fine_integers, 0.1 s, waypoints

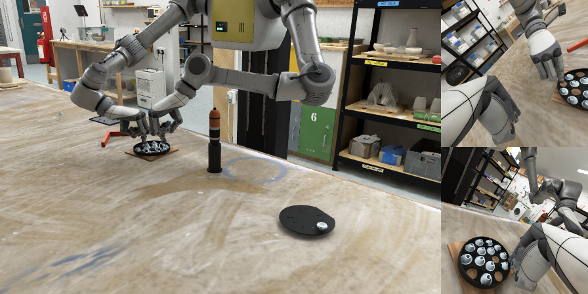R 583 19 57, -22 25 -94, -56 76 33, 0, tips 22 47 87, 19 51 134, 7 47 81, -11 43 71. L 609 163 104, 0 0 -100, -91 42 0, 0, tips 22 -48 87, 19 -51 134, 7 -48 80, -11 -43 71. Base. Camera 1237 966 457, -69 -63 -35, -68 74 1
58323,1895,5709,9273,-28237,-4714,0,2243,4736,8689,1895,5085,13426,702,4673,8057,-1067,4314,7110,60930,16304,10372,-16890,26462,-29,0,2246,-4758,8695,1868,-5090,13425,718,-4751,8038,-1052,-4336,7119,0,0,0

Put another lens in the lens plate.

58518,1885,5290,9128,-27967,-6034,0,2261,4751,8720,1823,5238,13471,695,4700,7976,-1070,4328,7070,60862,16237,10455,-16860,26454,-23,0,2237,-4774,8690,1819,-5176,13516,715,-4745,7991,-1049,-4336,7083,-34,-1,-1
